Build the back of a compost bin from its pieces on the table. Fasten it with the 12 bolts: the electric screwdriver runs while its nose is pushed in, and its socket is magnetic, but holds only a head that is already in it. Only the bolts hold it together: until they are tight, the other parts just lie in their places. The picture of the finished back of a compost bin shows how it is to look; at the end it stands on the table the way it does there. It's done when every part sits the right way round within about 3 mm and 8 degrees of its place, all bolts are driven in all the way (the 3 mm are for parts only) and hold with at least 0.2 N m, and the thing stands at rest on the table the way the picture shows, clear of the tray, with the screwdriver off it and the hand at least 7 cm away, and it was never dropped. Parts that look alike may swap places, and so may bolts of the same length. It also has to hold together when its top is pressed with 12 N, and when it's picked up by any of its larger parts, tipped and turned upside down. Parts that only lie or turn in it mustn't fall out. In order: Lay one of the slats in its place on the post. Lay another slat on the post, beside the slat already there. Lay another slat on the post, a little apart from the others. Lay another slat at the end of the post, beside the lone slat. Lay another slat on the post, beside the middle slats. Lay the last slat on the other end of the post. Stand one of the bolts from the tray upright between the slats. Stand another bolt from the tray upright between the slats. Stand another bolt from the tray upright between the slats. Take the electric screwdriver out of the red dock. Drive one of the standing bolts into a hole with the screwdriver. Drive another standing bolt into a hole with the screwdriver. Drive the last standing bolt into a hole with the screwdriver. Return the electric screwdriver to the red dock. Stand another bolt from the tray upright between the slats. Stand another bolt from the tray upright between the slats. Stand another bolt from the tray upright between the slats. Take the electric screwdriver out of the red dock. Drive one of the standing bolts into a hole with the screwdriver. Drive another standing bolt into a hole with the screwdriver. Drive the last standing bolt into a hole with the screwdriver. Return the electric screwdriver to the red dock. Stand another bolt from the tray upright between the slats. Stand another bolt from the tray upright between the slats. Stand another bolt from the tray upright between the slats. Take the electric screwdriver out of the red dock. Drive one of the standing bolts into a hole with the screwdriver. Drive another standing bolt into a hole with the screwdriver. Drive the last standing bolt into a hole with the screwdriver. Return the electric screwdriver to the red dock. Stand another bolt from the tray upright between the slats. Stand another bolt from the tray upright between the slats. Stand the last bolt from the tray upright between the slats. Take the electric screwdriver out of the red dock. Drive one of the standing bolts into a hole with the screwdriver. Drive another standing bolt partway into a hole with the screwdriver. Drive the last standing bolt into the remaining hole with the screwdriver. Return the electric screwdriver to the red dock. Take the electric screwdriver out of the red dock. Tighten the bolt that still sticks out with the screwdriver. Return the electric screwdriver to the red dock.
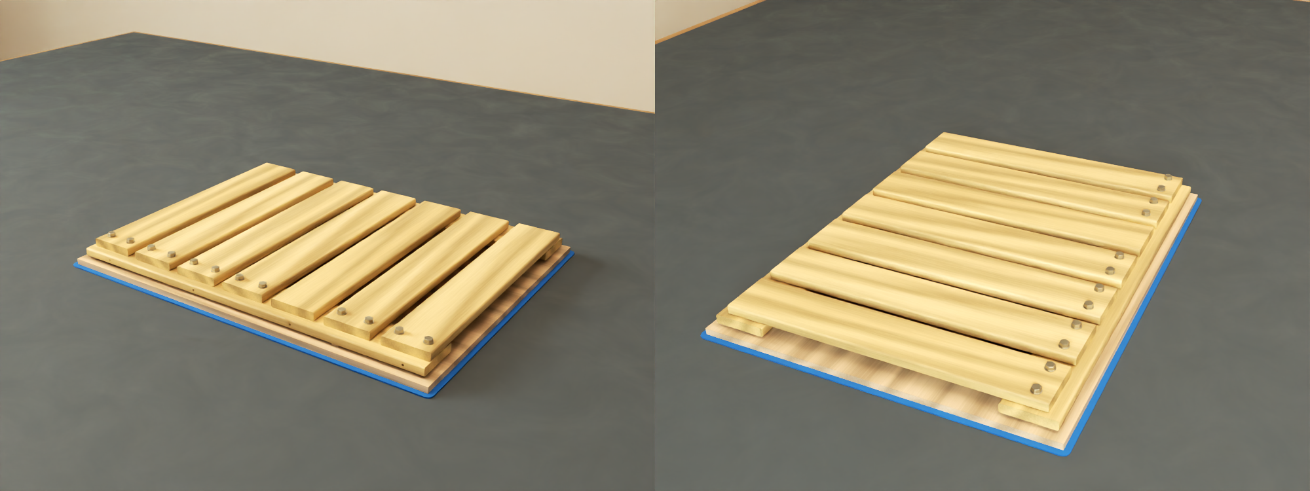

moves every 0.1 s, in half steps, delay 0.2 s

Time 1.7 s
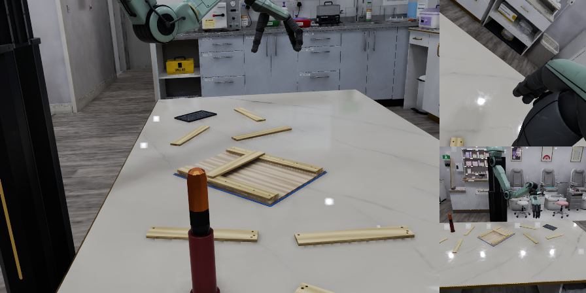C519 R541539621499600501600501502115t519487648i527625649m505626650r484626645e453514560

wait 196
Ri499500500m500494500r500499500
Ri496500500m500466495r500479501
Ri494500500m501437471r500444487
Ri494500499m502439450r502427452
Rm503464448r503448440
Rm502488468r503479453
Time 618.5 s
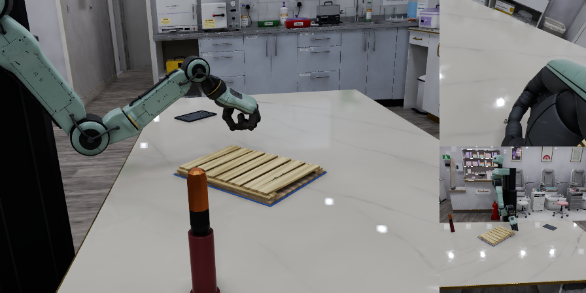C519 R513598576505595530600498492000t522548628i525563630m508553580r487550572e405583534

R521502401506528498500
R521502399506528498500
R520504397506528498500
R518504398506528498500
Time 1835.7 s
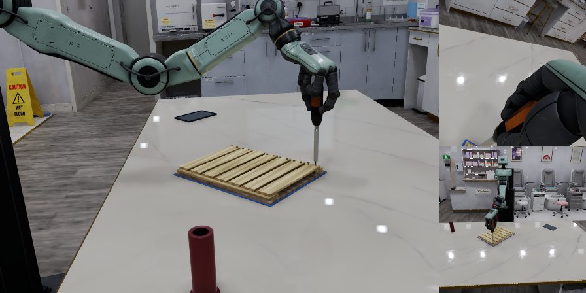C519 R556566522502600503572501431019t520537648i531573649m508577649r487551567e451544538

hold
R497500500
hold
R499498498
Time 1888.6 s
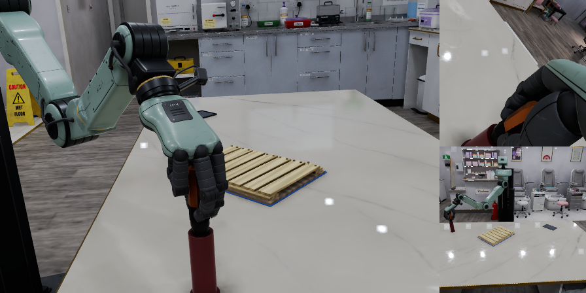C519 R488569401502600497551497414020t520536648i531573650m509576650r487552567e417557480

R497430500
R499432498
R502432499
R502432499
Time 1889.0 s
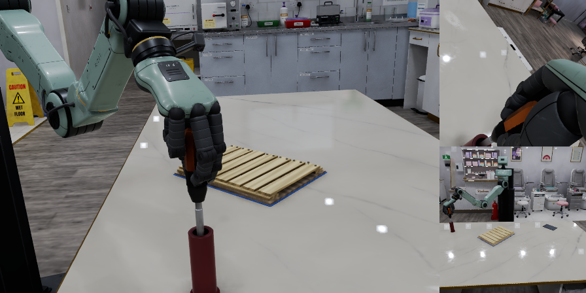C519 R488555401502600497551497414020t520536648i531573650m509576650r487552567e420550476

R501440502500498500500
R502452509
R512468526501492502500
R525482546500482500500
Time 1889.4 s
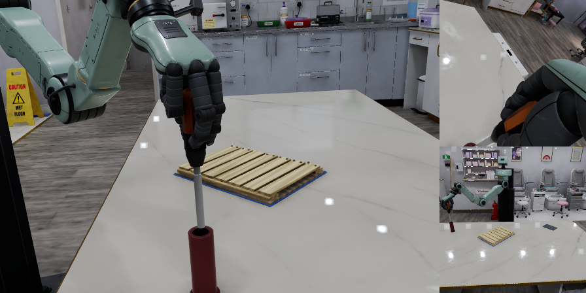C519 R488542402501600497552497415020t520536648i531573650m509576650r487552567e423543473

R535498569500474500500
R541506584501470502500
R546510590501468502500
R545514589502468499500
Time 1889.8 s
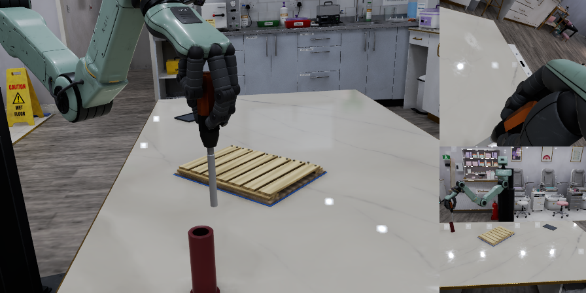C519 R496541416501600497566497425020t520536648i531573650m509576650r487552567e426545478

R545514589502468499500
R543514590503466500500
R543514590503466500500
R542512589501468502500
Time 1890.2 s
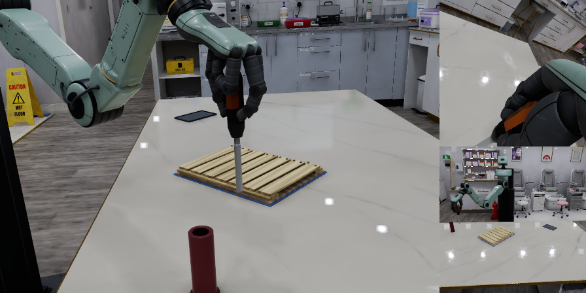C519 R506544436502600498583498445019t520536648i531573650m509576650r487552567e429550486

R544514587501468502500
R547516588503466500500t505539483
R548516589503466500500
R547514588502468499500
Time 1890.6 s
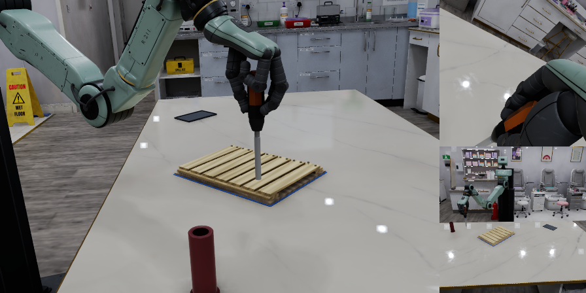C519 R515548456501600499595499468019t520536648i531573650m509576650r487552567e433552493

R545514589502468499500
R545514592503468500500
R545512592502468499500
R546510590500468500500
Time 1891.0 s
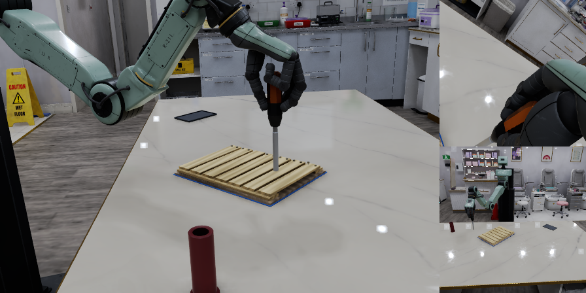C519 R526552476501600500600499492019t520536648i531573650m509576650r487552567e437552501

R546512590500468500500
R546512590502468499500
R545514589503466500500
R545514586503466500500
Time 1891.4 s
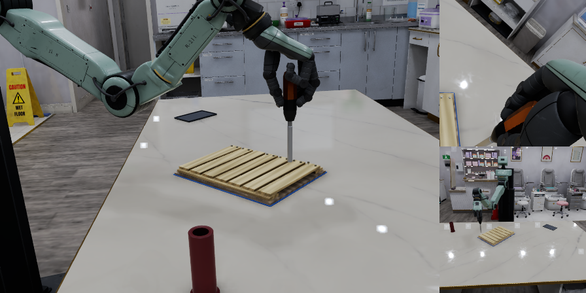C519 R536555496500600500598500517019t520536648i531573650m509576650r487552567e443549509

R544514587502468499500
R543514590500470500500
R538514579500474500500m498479490
R530514560500478497500
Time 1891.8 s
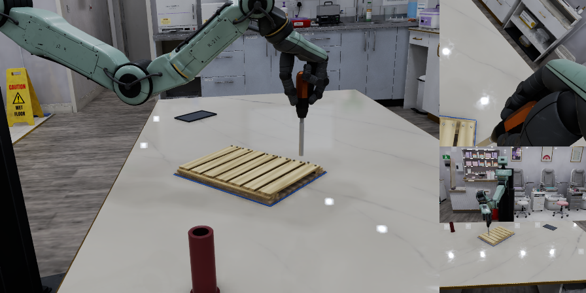C519 R546559516498600501591501542019t520536648i531573650m509576650r487552567e449543516

R518516534500486497500
R507516512
R500510500502500499500
hold
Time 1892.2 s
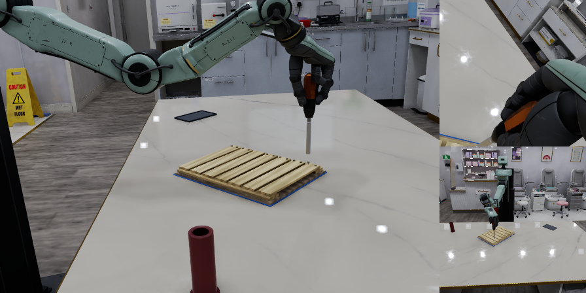C519 R551563525499600500586501552019t520536648i531573650m507576650r487552567e451540520

hold
hold
hold
R500498500
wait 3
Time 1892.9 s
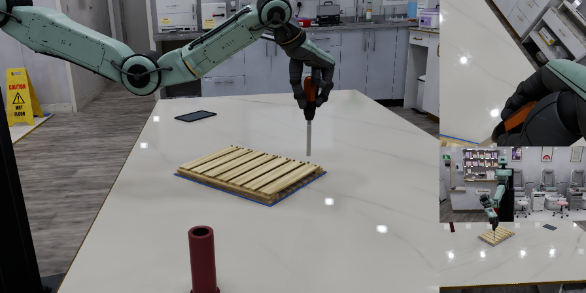C519 R551563525499600501586500552019t520536648i531573650m507576650r487552567e451540520

hold
hold
hold
Rt505538484
hold
hold
hold
Rt504538484
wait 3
R498502501
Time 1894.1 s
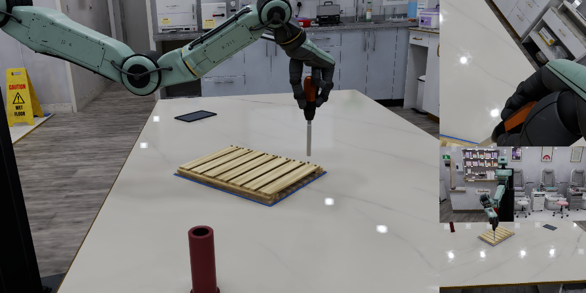C519 R551563525499600501586500552019t520536648i531573650m507576650r487552567e451540520

R498510501
R498514501
R498512501
hold
R499500498
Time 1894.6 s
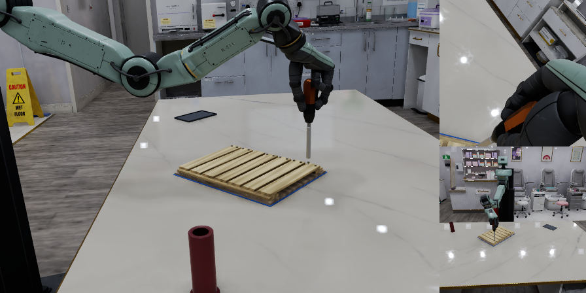C519 R550566525499600501586500552019t520536648i531573650m507576650r487552567e450542520

Rt503538484
hold
hold
hold
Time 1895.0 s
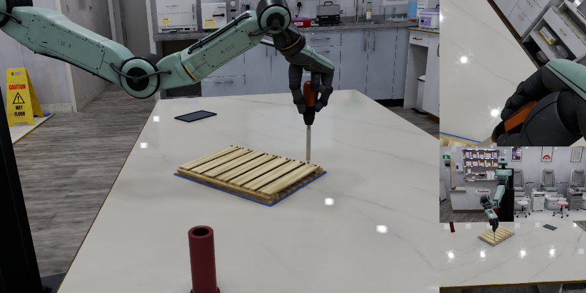C519 R550567525499600501586500552019t519536648i531573650m507576650r487552567e450542520

hold
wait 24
R500502500
R500506500t505538484e503512500
R498508501
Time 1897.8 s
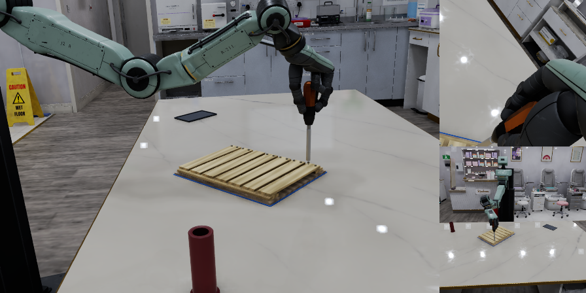C519 R550567525499600501586500552019t519536648i531573650m507576650r487552567e450542520

hold
R500502500
hold
hold
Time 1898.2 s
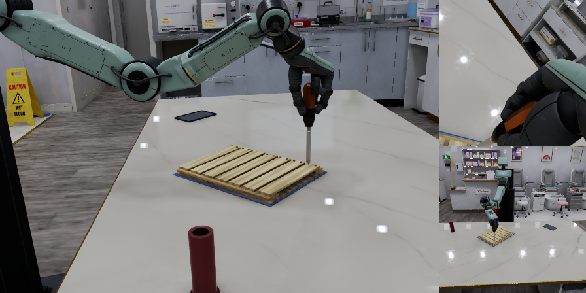C519 R550568525499600501586500552019t519536648i531573650m507576650r487552567e450544520

hold
hold
hold
Ri496477491
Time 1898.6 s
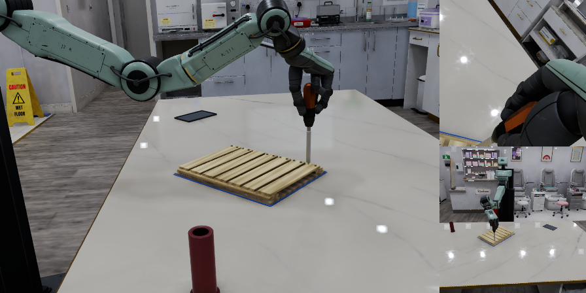C519 R550568525499600501586500552019t519536648i531573650m507576650r487552567e450544520

R500504500
R500506500
R500508500
R500508500t504538484
